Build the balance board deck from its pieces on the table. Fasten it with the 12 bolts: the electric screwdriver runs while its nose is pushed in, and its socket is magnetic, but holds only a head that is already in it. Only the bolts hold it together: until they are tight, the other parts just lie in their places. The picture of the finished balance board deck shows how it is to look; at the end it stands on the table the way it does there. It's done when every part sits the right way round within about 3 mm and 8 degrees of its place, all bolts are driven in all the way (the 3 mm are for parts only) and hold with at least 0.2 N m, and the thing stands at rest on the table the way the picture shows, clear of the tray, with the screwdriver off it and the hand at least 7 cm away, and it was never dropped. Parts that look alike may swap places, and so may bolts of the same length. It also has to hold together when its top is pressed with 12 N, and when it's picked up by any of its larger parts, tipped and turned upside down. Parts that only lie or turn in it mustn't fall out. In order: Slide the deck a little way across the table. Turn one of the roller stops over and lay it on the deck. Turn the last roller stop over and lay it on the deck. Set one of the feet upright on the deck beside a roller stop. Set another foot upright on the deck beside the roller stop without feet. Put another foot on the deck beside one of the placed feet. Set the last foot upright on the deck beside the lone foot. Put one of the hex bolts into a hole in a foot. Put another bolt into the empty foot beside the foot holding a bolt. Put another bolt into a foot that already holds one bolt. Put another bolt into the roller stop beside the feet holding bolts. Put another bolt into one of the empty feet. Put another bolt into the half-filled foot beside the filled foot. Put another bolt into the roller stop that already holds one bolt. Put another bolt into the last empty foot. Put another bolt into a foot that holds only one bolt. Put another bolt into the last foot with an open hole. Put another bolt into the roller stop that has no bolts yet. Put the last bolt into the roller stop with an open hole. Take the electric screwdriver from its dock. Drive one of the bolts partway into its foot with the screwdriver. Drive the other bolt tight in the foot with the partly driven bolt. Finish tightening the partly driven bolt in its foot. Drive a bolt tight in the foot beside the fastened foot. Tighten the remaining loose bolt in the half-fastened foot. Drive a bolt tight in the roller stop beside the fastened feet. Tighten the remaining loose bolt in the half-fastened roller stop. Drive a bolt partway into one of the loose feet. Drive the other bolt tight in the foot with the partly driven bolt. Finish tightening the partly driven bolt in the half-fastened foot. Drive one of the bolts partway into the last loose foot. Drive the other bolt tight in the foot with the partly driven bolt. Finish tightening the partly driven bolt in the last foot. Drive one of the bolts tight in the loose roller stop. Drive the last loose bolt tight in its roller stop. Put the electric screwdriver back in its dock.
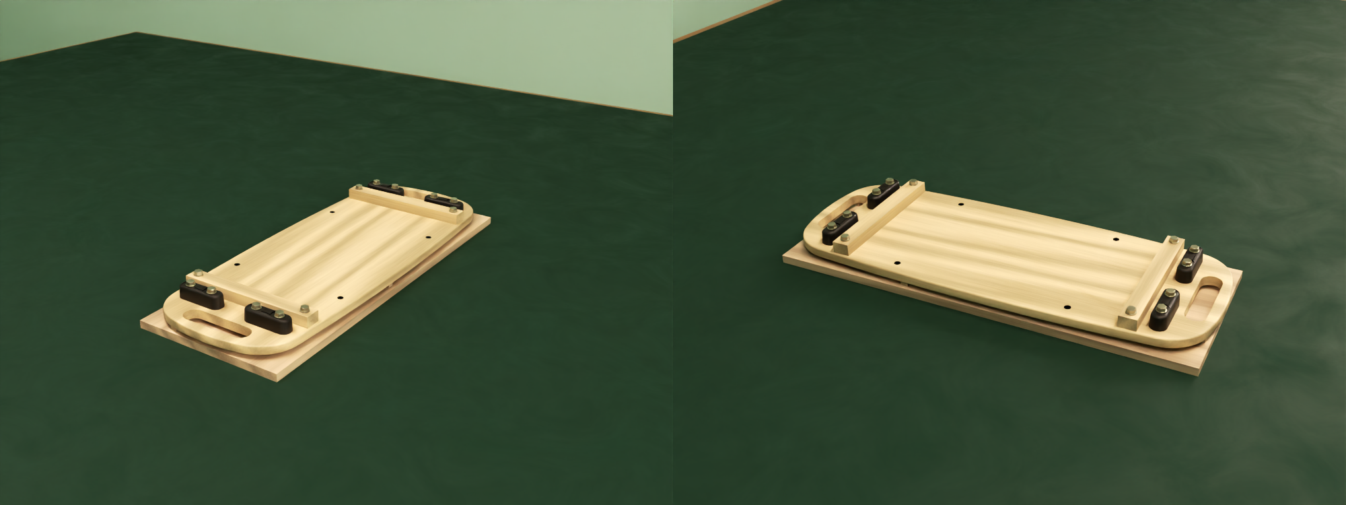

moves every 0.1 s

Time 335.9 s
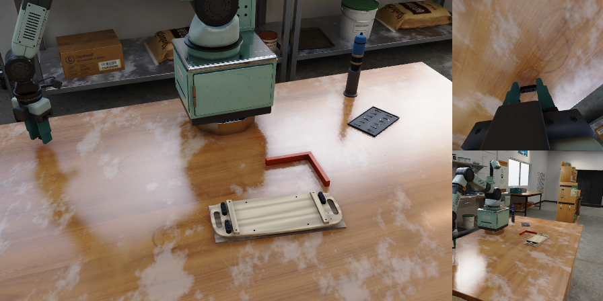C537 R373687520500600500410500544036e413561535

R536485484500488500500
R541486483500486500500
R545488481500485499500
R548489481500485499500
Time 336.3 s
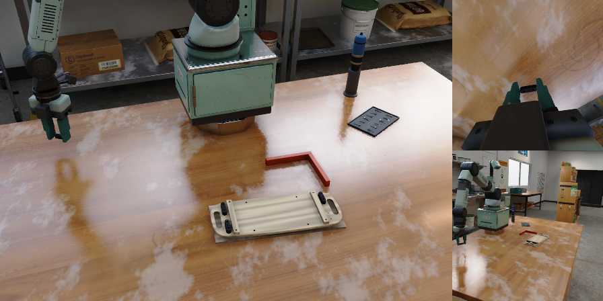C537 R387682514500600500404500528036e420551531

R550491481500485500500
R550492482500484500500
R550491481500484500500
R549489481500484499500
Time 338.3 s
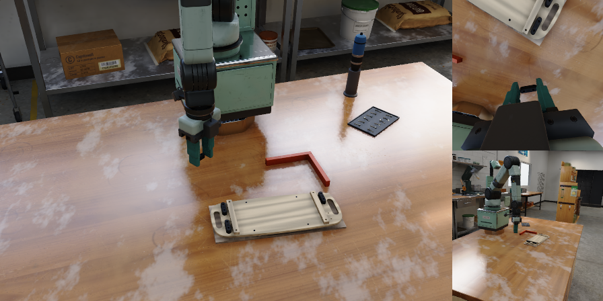C537 R488671474500600501434500425036e488533492

R552502480500484500500
R552504481500484500500
R551504482500484499500
R550504484500484499500
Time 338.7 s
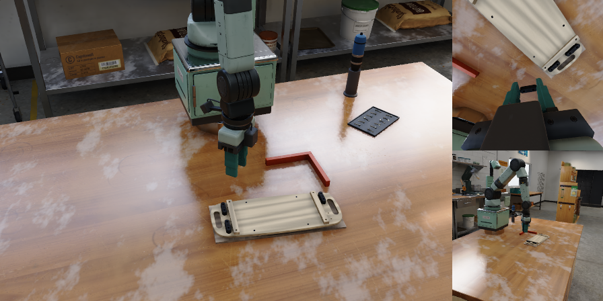C537 R512672466500600501456501410036e502536489

R550504484499484499500
R551505483499484500500
R550505483500484500500
R549505482500484500500
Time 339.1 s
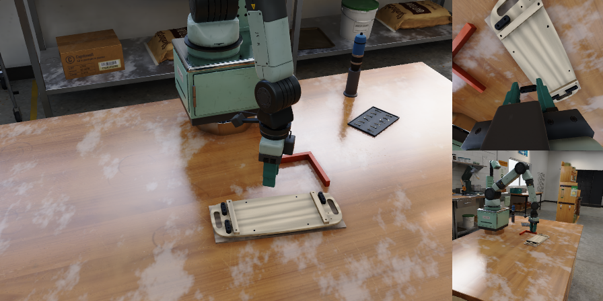C537 R530674460500600501474500403036e513540486

R549506481500484500500
R549507481500484500500
R548507481500485499500
R545508481499485499500
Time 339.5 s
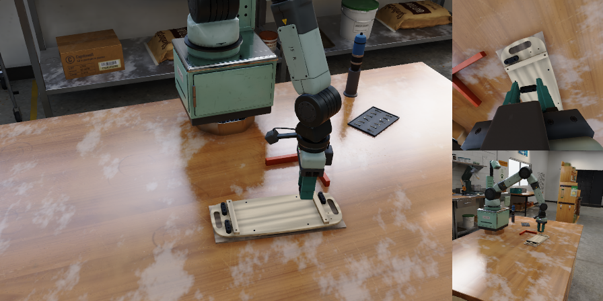C537 R550677452500600501497501400036e522548483

R541510483499487500500
R532513486499489500500
R525514490500492500500
R517513493500495499500
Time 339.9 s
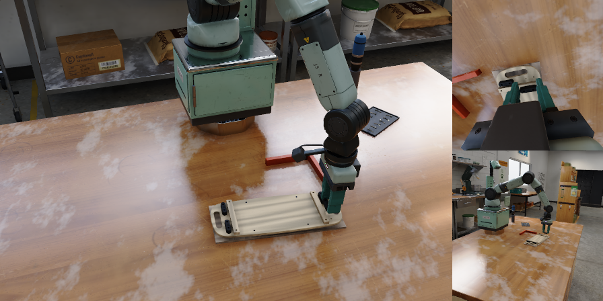C537 R565682445499600501514501401036e528558480

R509510496500497499500
R503508498
R500505499
hold
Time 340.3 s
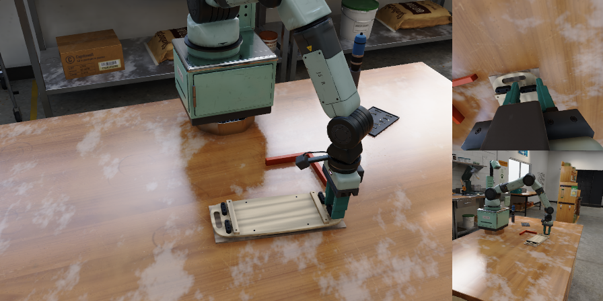C537 R566685445500600501516501401036e529562478

hold
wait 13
R500501500
R500504500
R501506500
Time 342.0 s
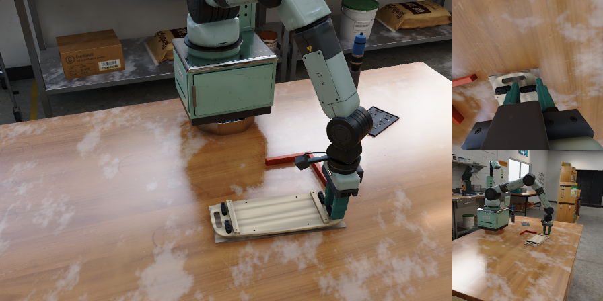C537 R566686445500600501516501401036e530562478

R501507500
R501506499
hold
R500501500
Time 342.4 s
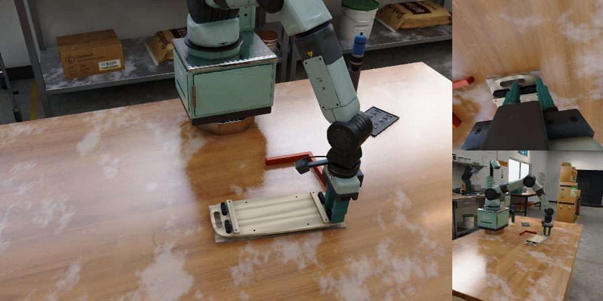C537 R567688444500600501516501401036e530564478

hold
R500500500
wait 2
R501500501
hold
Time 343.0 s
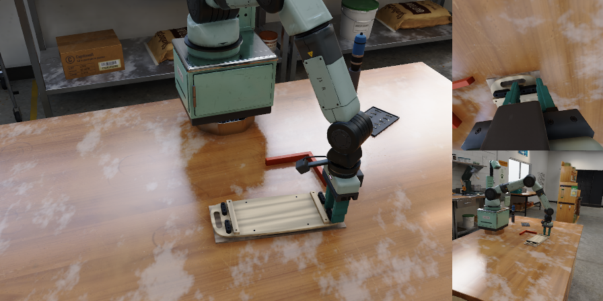C537 R567688445500600501516501401036e530564478

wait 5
R499500501
hold
hold
hold
hold
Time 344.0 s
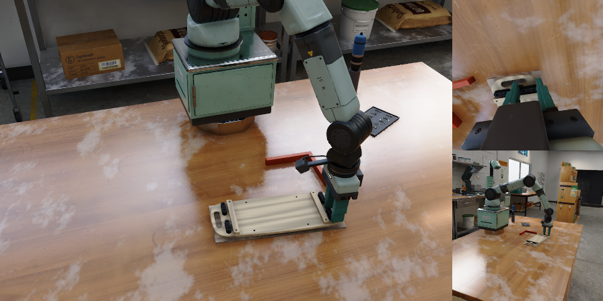C537 R567688445500600501516500401036e530564478

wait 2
R500501500
hold
R499501500
R500501500
R500502500
R500502500
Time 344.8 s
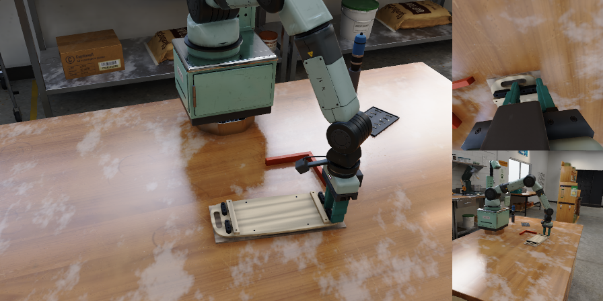C537 R567689445500600500516500401036e531564478

hold
hold
R500501500
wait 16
R500501500500500501514
R500501500500500501507
R500501500500500500500
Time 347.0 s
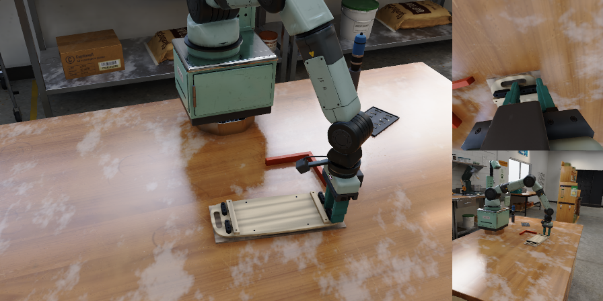C537 R566689445499600500516501401040e531564478

hold
hold
hold
hold
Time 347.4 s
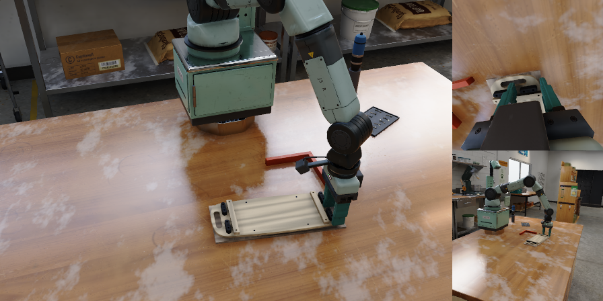C537 R566689445500600500516500401046e531565478

hold
hold
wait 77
R500498500
R500496500
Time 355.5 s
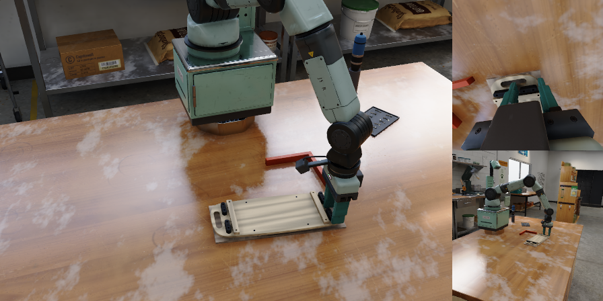C537 R567688445500600500516500401043e531564478

R502491504500501500500
R505487509500503500492
R510483516499505500500
R515482522499507500500
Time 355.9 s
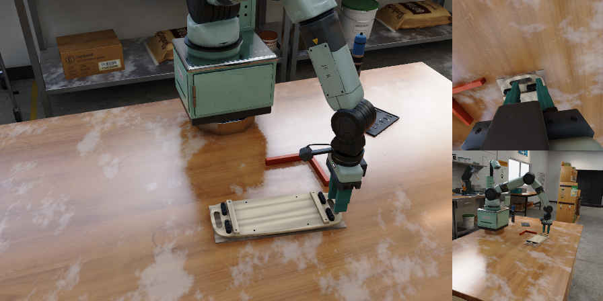C537 R569683449500600499511499401035e532559481

R519481531500510501492
R521481537500512501500
R524481542499513500492
R526482543499514500500
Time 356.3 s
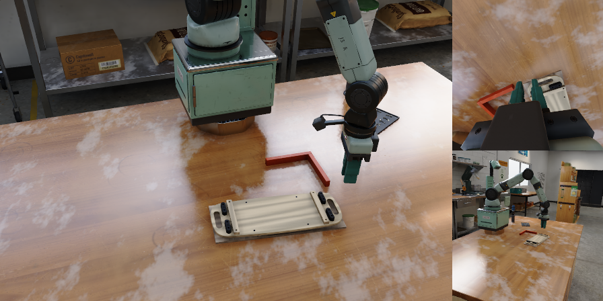C537 R579675465499600498493498400019e540550492

R525484542499514500493
R524487542499514500500
R525488542499515500500
R527490542499515499500
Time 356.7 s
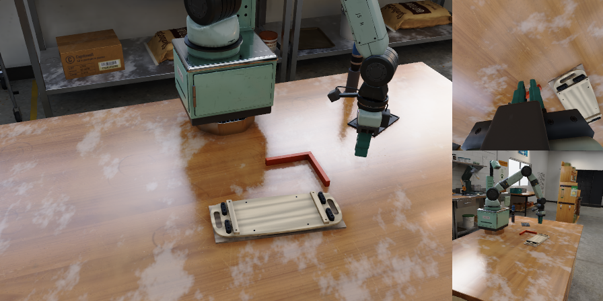C537 R589669481499600497473497404012e549544506

R527492542499514499500
R528494544499514499500
R527497545499514499500
R527499544499515499500
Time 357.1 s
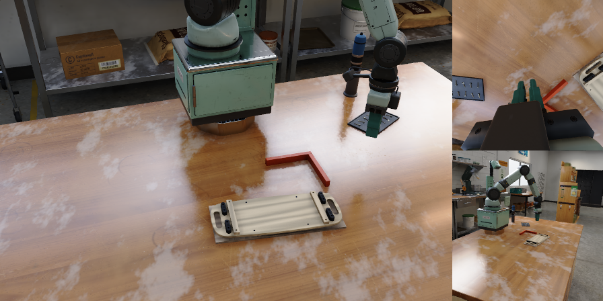C537 R600667499500600495454495412012e558541520

R527499544499515498500
R526498542499514498500
R525500543500514498500
R526502546500515498500
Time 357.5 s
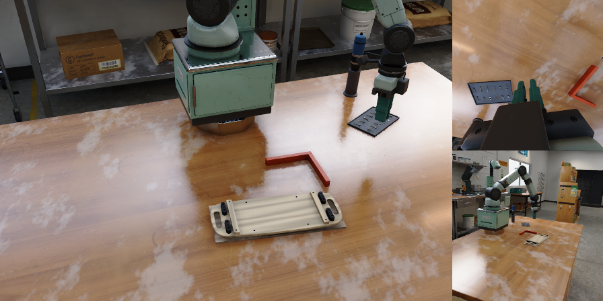C537 R610667515501600494438496422012e564542535

R525505543500515497500
R526507544500514497500
R523509540500513497500
R520510536500511498500
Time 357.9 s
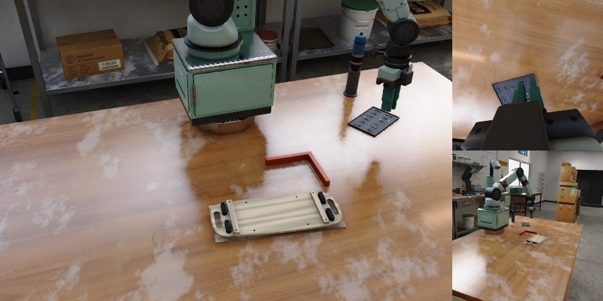C537 R621670534503600493422498437012e570546549

R515510526500509498500
R511509520500506499500
R506507512500504499500
R503504506
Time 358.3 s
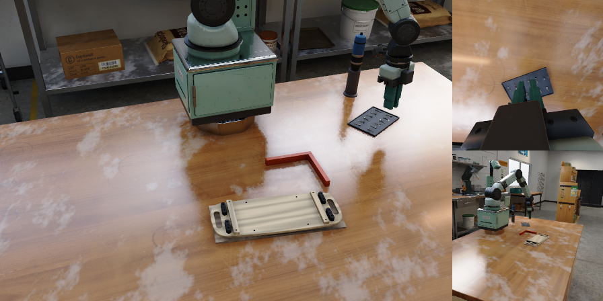C537 R625673541504600493417499444012e573551556

R501502501
hold
hold
R500500500
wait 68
R501498500
R501496500
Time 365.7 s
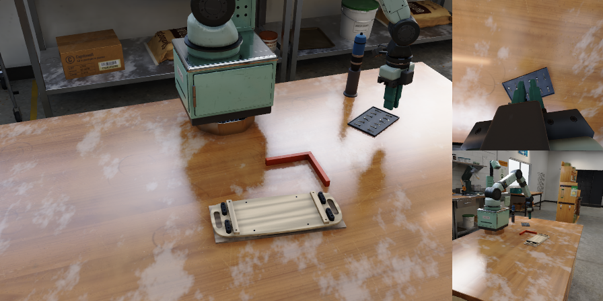C537 R625674541504600493417500444012e573551556

R499494500498500499500
R497494500497499499500
R498496500e497495496
Re498497482
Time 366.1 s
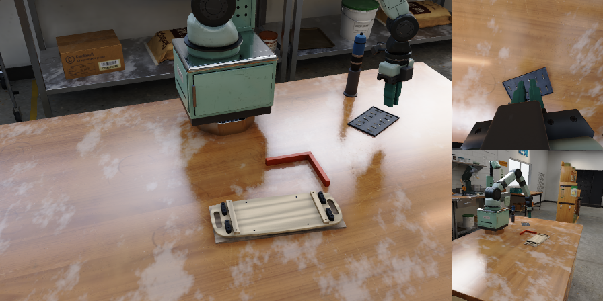C537 R625671541505599490418499443012e572549557

Re499498475
Re499499475
Re498500474
Re498502473
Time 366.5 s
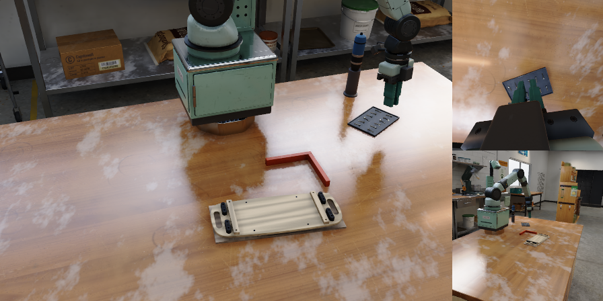C537 R625671541506599490418499443012e571548547

Re498503472
Re498505471
Re498506470
Re497508469
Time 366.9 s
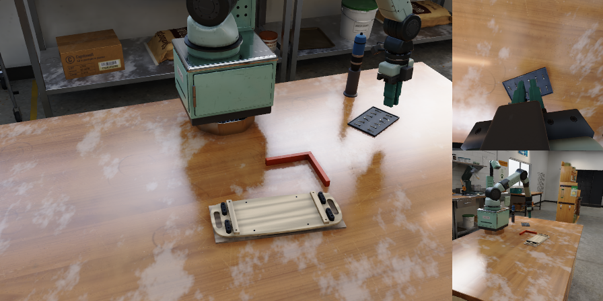C537 R625671541505599490418499443012e570550535

Re497511468
Re497514466
Re496517466
Re496520465
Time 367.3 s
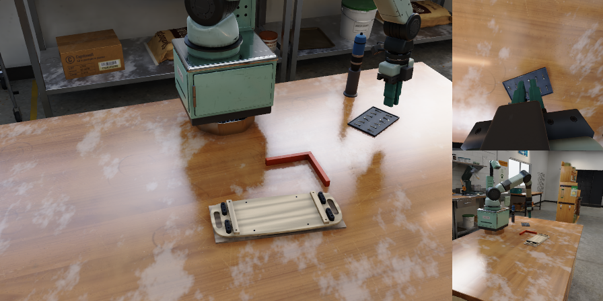C537 R625671541506599490418499443012e569556522

Re495525464
Re495529465
Re494533466
Re494537468
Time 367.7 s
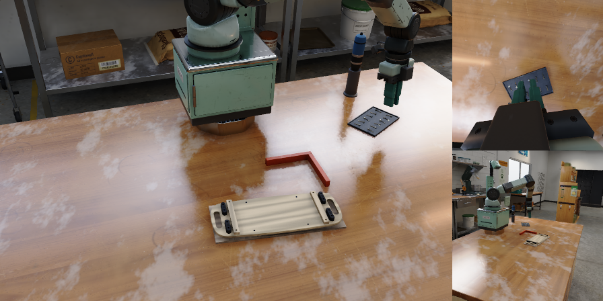C537 R625671541506599490418499443012e567567508

R500501500500500500503e494541470
R499500500497500498500e496529481
R496499499494499496500
R494501499489498494495
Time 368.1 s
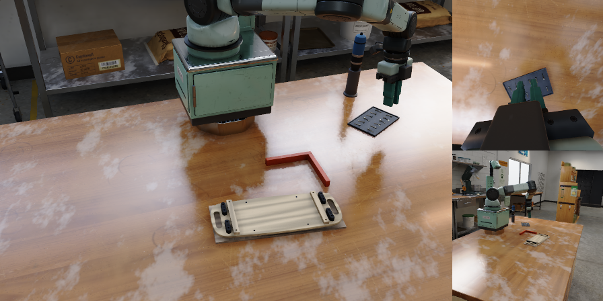C537 R624671541508599487418499443015e565578500

R491506498486498494500
R490509498484497493500
R490510497484497492500e511496518
R491510497483497491500
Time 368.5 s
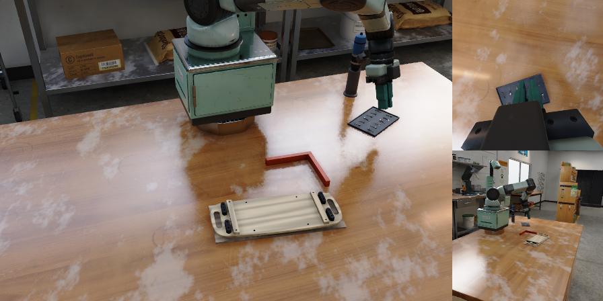C537 R621674540519592466420495441010e569574506

R492511498483497491500
R492511499483496491500
R491511498484496491500
R491510497485496491500
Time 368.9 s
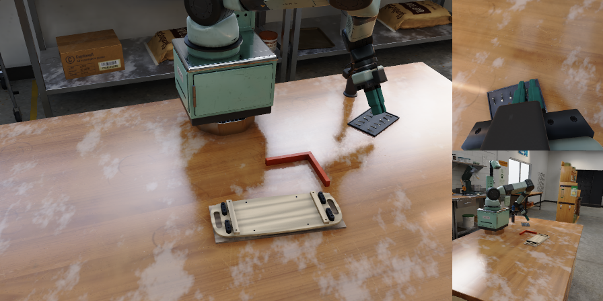C537 R617678539532579447422491438010e575577516

R492510498486496492500
R494512499489497494500
R495512500492498496500
R496511500495499497500
